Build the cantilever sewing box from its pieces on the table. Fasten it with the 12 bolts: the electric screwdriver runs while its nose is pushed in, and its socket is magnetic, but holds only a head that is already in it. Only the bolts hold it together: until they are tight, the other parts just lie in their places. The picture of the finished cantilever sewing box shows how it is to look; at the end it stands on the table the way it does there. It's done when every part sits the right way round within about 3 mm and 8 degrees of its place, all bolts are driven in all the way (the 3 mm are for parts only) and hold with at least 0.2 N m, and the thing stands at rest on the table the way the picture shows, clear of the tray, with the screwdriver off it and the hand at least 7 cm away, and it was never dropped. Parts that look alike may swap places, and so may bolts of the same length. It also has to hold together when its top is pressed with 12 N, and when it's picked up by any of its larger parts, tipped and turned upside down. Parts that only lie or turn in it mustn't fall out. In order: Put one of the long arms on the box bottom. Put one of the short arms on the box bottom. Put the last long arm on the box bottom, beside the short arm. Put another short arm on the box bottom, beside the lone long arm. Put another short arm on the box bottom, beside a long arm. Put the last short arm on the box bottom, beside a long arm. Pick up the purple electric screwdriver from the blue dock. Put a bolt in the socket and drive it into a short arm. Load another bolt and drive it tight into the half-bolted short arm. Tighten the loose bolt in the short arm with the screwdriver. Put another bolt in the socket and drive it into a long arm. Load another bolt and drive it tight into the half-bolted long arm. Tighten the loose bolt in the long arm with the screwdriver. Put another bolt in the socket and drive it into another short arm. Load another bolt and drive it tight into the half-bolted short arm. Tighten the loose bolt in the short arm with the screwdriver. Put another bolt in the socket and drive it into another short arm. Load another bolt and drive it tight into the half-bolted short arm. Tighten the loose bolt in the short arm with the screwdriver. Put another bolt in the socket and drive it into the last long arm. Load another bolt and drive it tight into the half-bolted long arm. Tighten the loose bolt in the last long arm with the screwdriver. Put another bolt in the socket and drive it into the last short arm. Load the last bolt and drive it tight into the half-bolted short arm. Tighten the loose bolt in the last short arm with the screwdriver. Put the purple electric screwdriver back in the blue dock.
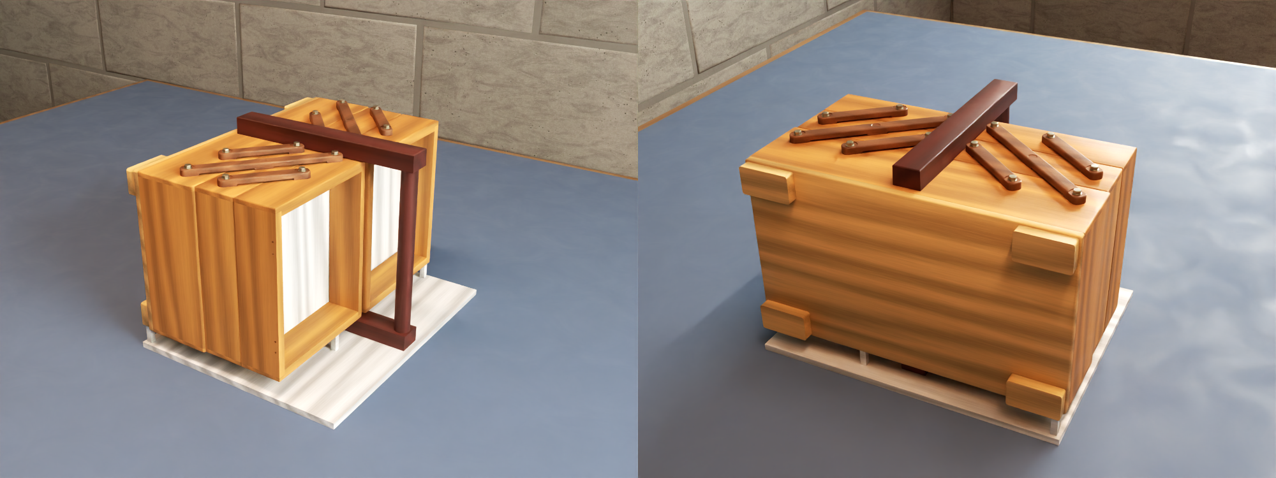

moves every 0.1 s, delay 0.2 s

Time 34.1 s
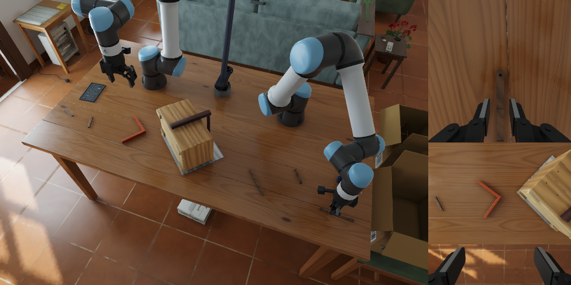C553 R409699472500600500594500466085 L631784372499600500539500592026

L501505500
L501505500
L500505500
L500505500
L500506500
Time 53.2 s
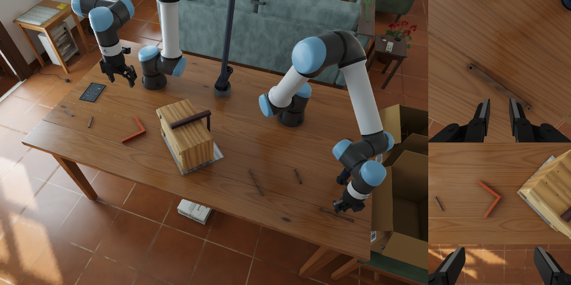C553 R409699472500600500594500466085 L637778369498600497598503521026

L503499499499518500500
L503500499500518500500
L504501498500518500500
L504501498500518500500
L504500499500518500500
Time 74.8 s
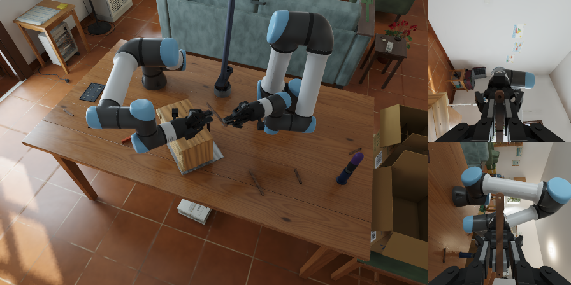C553 R501707435585508552507400504026 L516708429414491449509400504011

R505501503500500500500
R505500503
R504500502
R503500501
R501500501500500500474
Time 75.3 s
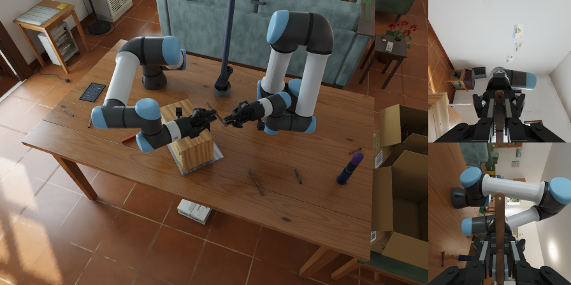C553 R504708437584508553508400503026 L516708429414491449509400504011

hold
R500500500
hold
hold
hold
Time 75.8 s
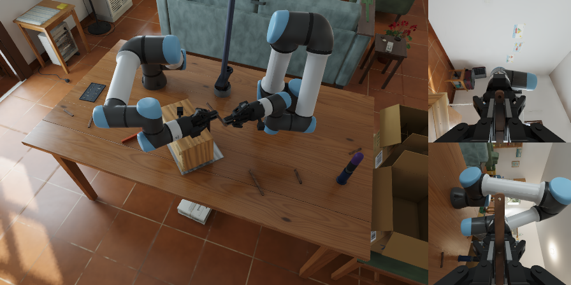C553 R505708437584508553508400503011 L516708429414491449509400504011

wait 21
L500500500500500500515
hold
hold
hold
hold
hold
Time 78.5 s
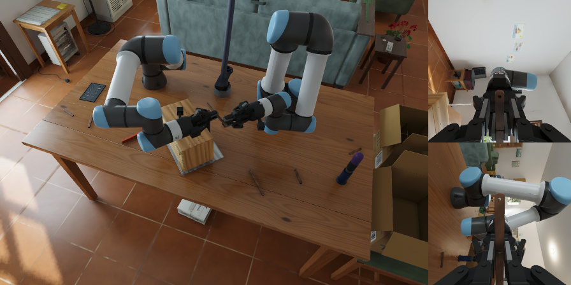C553 R505708437584508553508400503011 L516708429414491449509400504026

L502501501
R499500500 L508501502
R497500499 L515501502500499500500
R493501499499499501500 L525502499501496499500
R489502501497499502500 L533503494503493499500
R485504504494498505500 L541503485504491499500
R482507507491496508500 L544502477505488498500
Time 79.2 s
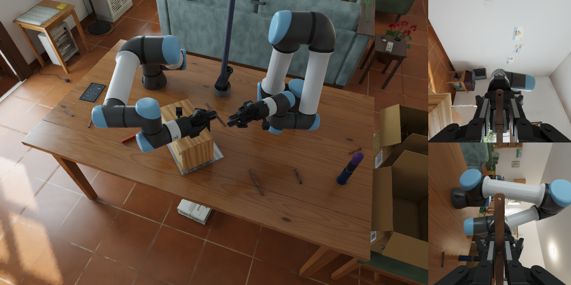C553 R503708437584509553508400504011 L523709429416491447508400504026

R481507511489495510500 L546502472506487498500
R482508514487495511500 L546503471506486498500
R485508516486494512500 L544503469506486497500
R486508517486494512500 L542502468506486497500
R487508518486494513500 L543502467507485497500
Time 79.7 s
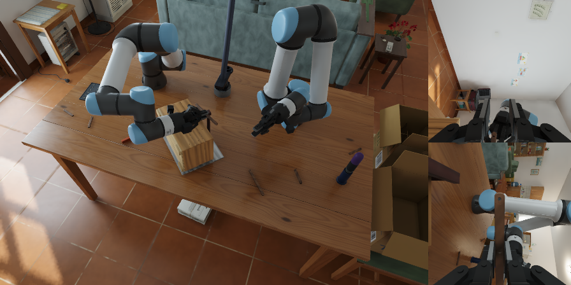C553 R494712442578529556520404521011 L547710417429499430505400496026

R487508517486495512500 L542502468507486497500
R487508517486495512500 L543502467507486497500
R487508516486495512500 L543502467508486497500
R487507517486494512500 L545502468508486496500
R487507518486494512500 L547503469508486496500
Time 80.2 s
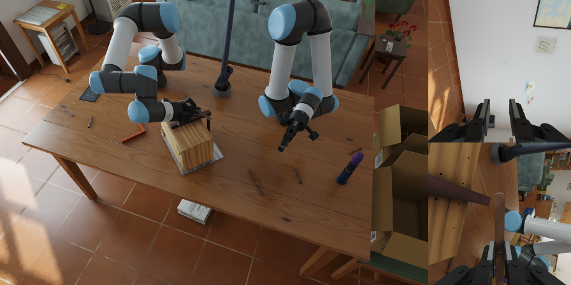C553 R486716451563557553535418546011 L570712400448511416503401485026

R487508519486494512500 L547503472509486496500
R488509519486495512500 L548504475509487496500
R488509519486495512500 L549504480509487497500
R488510518486494512500 L551504485509487497500
R488510517487494512500 L552505491510488496500
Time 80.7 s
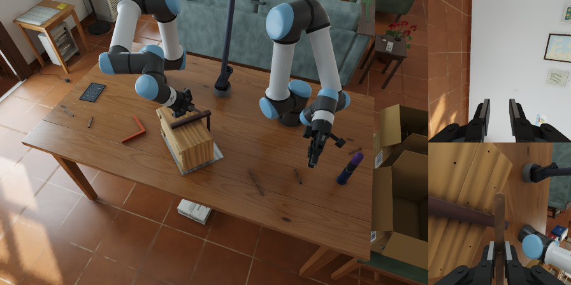C553 R479721461543580541544442568011 L595713383469527409501404471026

R488510518487494512500 L553506495510488497500
R487510518486494512500 L553508499510488497500
R485510517486494512500 L555509503511489497500
R487511516487495511500 L554510510511490497500
R489512515487495511500 L553509516511490497500
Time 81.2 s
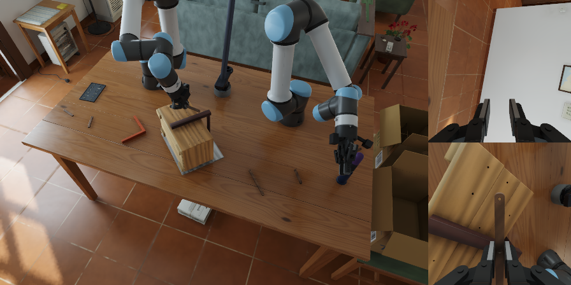C553 R472727470521595522546470584011 L623716378490544411505411456026

R492513512489495510500 L549507522511490498500
R494512509491496508500 L547506527512490498500
R496510506495497505500 L544507532512491498500
R498506502497499502500 L540508536512492499500
R500503500 L536508539513492499500
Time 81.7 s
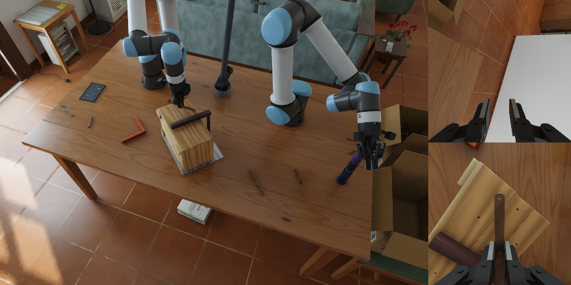C553 R466734477502600503541497591011 L651721387506561421510421440026

R500501500 L533507543513492500500
L529507545513493500500
L525508545513494500500
L522508547513494501500
L521507550513494502500
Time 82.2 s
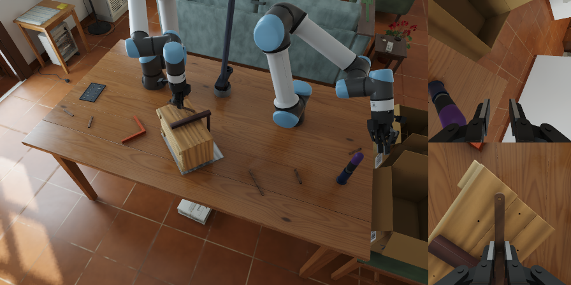C553 R466735478500600500540500592011 L671725409516576437519435427026

L520508551513494502500
L520511551513495503500
L519517548513496504500
L517523543513496504500
L514531536513496504500
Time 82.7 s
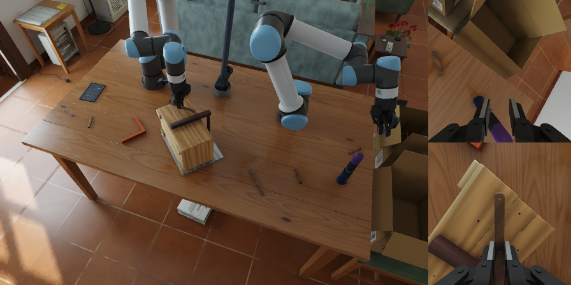C553 R466735478500600500540500592011 L682730436519588456529452417026

L511538528513496505500
L508546520513497505500
L504550512512498505500
L501551507511498506500
L500550503511497506500
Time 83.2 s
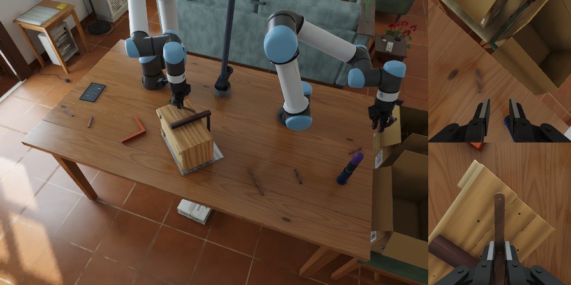C553 R466735478500600500540500592011 L690748453513597478538475411026

L499547502509498505500
L499544502508499505500
L499535502506499503500
L498525501503499501500
L499516500501500500500
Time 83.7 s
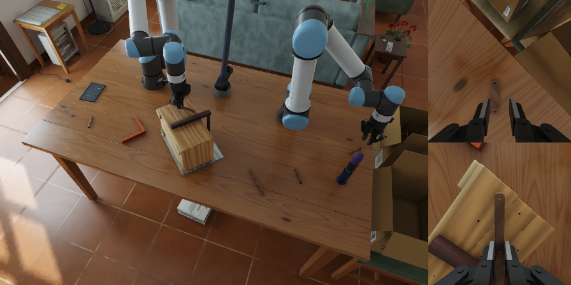C553 R466735478500600500540500592011 L690775456502600496543495410026

L500510499
hold
L500501500
hold
hold
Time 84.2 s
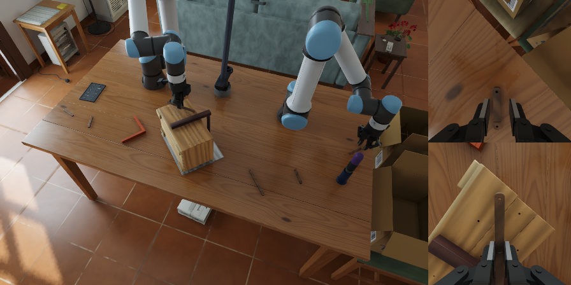C553 R466735478500600500540500592011 L689783456501600499543499410026

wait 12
R500502501
R499504501500499501500
R499504500
R499504500
R500505500
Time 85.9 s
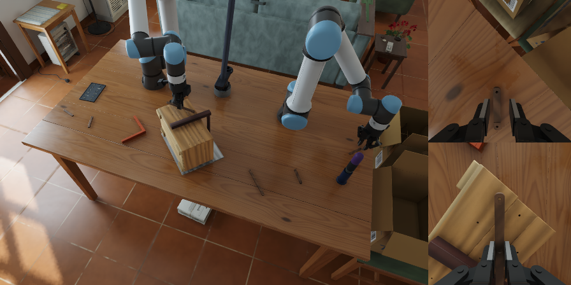C553 R465737478500600500539500592011 L689783456501600499543498410026

R500505500
R500506500
R500506499
R500505499
R500505499
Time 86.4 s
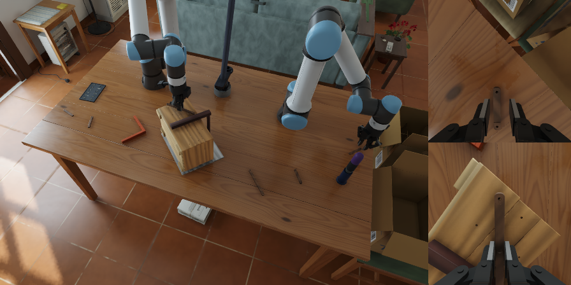C553 R465739478499600500539500592011 L689783456501600499543498410026

R501505500
R501505500
R500505500
R500505500
R500504500
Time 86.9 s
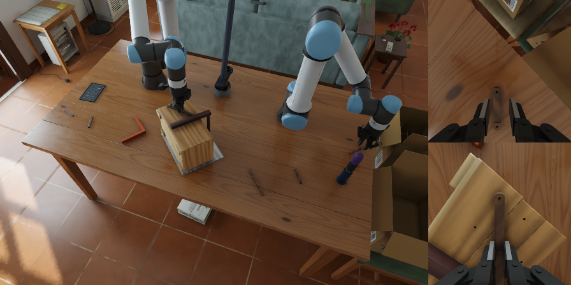C553 R466742477499600500539500592011 L689783456501600499543498410026

R500500500
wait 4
R500500500500500500515
R500500500500500500508
hold
hold
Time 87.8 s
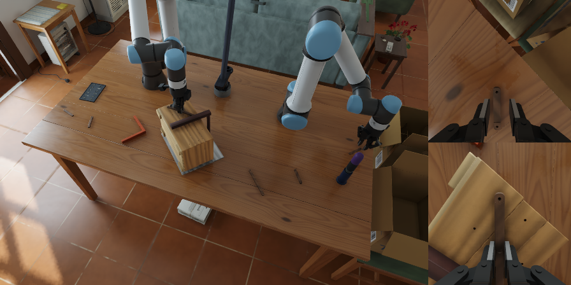C553 R465743477500600500539500592014 L689783456501600499543498410026

hold
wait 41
L500501500
L500503501
L499505501
L499505501
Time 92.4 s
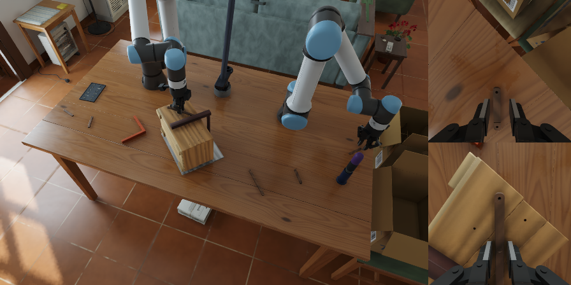C553 R465743477500600500539500592019 L689783456501600499543498410026

L500505501
L500505501500500501500
L500505501
L500505501
L499505501
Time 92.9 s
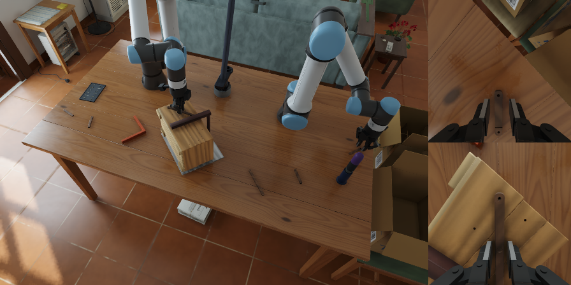C553 R465743477500600500539500592019 L689786457500600499543499410026

L499505500
L500505500
L500505500
L500505500501499500500
L500505500
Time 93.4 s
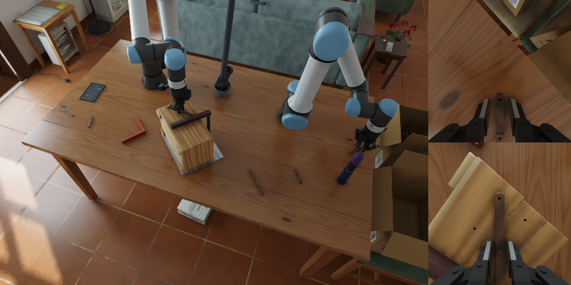C553 R465743477500600500539500592019 L689789457500600499543499410026

L500505500500500500500
L500500500
hold
hold
hold
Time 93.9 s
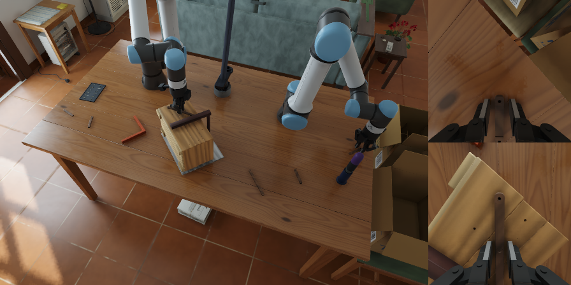C553 R465743477500600500539500592019 L689790457500600499544500410026

hold
hold
L500499500
L500498500500500500474
hold
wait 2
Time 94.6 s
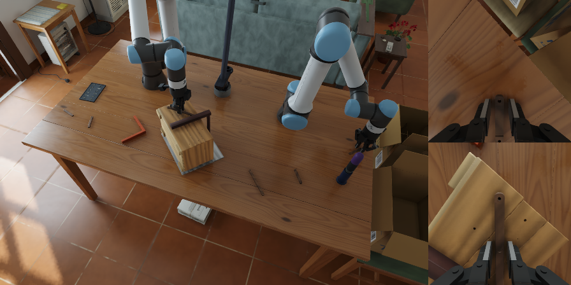C553 R465743477500600500539500592019 L689789457500600499544499410012

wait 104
R500499500
R500497499 L500497500
R500493498501501499507 L501491500
R501490495504502498500 L501481499499500499500
R502488492507503497500 L501470498497501498500
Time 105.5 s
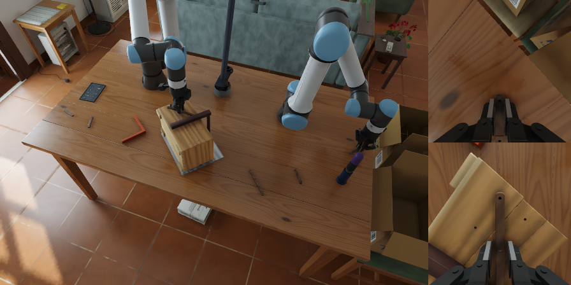C553 R465742477500600500539500592019 L689788457500600499544500410011

R504487490510504495500 L502459499496502497500
R506488489513506494500 L502451500495502497500
R508489487515507493500 L501448499494503497500
R507491485516507492500 L499447497493503497500
R506492485516507492500 L497448495493503497500
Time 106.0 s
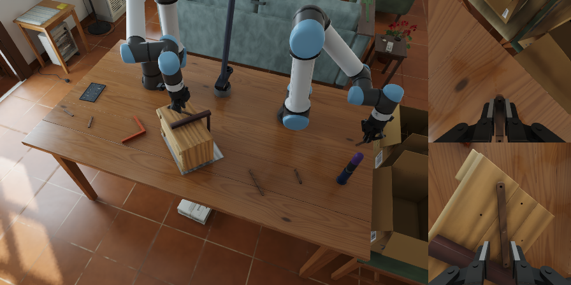C553 R468735472508598517546481587026 L690768456505600492541490409011

R506492485516507492500 L495450491493503497500
R507491485516508492500 L491453484492503498500
R507491485517508492500 L487456477492504499500
R507492485517507492500 L481464470492504499500
R508494485516507491500 L477472465491504499500
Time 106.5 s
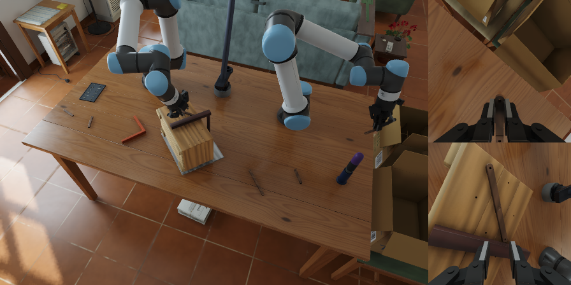C553 R471730464526587541552452570026 L687741451511597478535475410011

R508493485516507491500 L474480462491505499500
R507492484517508492500 L472486459491505500500
R507493483517508492500 L470490456491505500500
R507494483516507491500 L469492455490505501500
R508494484516507491500 L466494455490505501500
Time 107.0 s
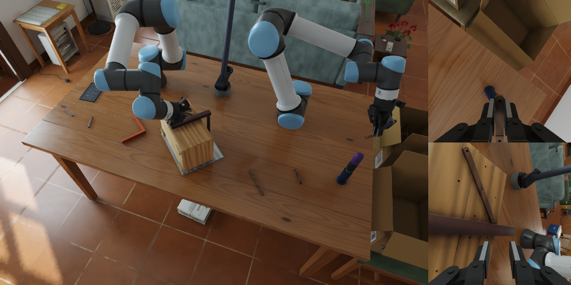C553 R475725456544567559551427545026 L673728431511592463527461412011

R509494484516507492500 L465496456491505501500
R509494484517507492500 L464496458491505502500
R508495485517508491500 L463496461490506503500
R507495484516508491500 L460495464490506503500
R507494484516507491500 L457493467491506503500
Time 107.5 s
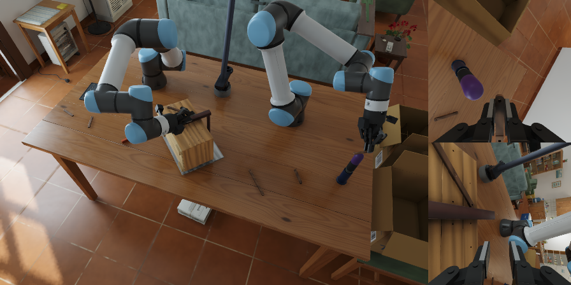C553 R480722447561541568544411515026 L654725407505585448520448417011

R509493484516507491500 L456494471491506503500
R510493484517508491500 L454495474491507504500
R511493485517508491500 L452495479492507504500
R511493486517507491500 L449495483492507505500
R512492487516507491500 L449496488492507505500
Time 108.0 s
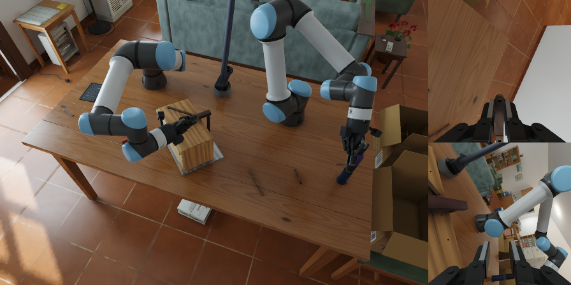C553 R485718438575512566530406483026 L630721391493576436514437424011

R513492489516507491500 L447496492492508505500
R514492491516507492500 L445495496493508506500
R515493494514507493500 L446494500493508506500
R516494498511505494500 L447496505494508506500
R515495502508503495500 L448498510494509506500
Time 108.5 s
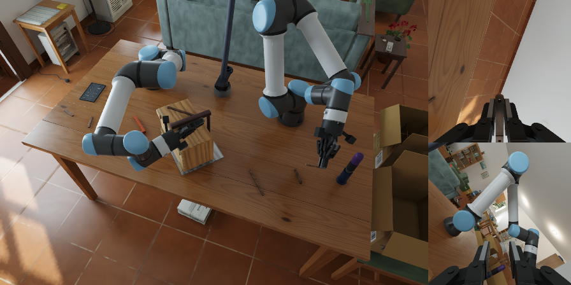C553 R492713432582484555513412454026 L601718387478566428510428431011

R511496503 L449499516494509507500
R507497503502501499500 L450499521494509507500
L452498524495510507500
L453497525496510507500
L454496527496510507500
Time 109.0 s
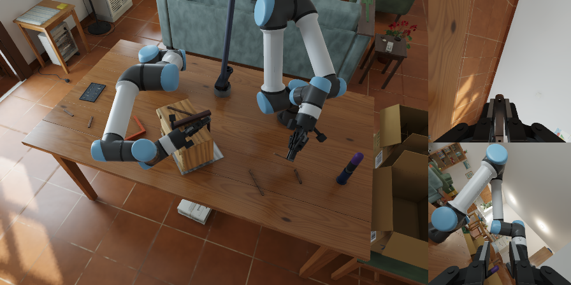C553 R498711433583474549506417445026 L573717395460554426509422438011

L455495528496510507500
L456494528496511507500
L456495529497511507500
L456495529497511507500
L456495529498511507500
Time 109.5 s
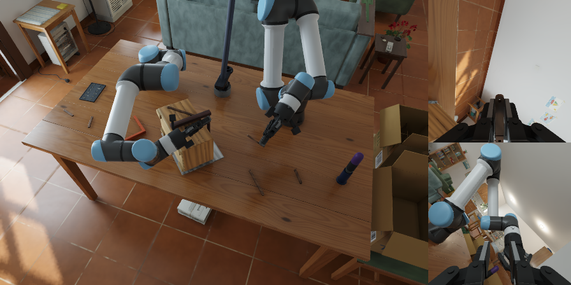C553 R498711433583474549506417445026 L548714410441543431508418443011

L457495530498512507500
L458496531498512507500
L461496528498511507500
L465497523499509506500
L472499518499507505500
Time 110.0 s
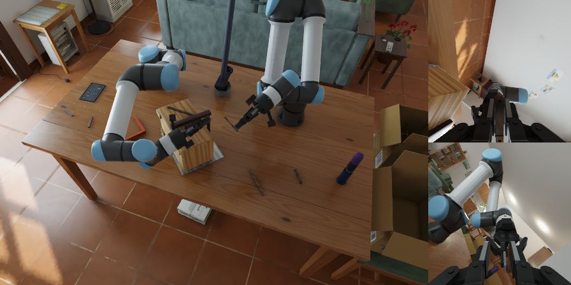C553 R498711433583474549506417445026 L525711427424532443507417445011

L479500514499506504500
L487500509
L492500505500502501500
hold
hold
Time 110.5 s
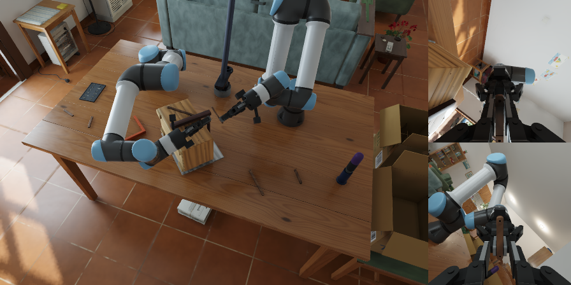C553 R498711433583474549506417445026 L513711435417526450507417445011

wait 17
R501499501
R502499502
R505498504
R508498506
R510497507
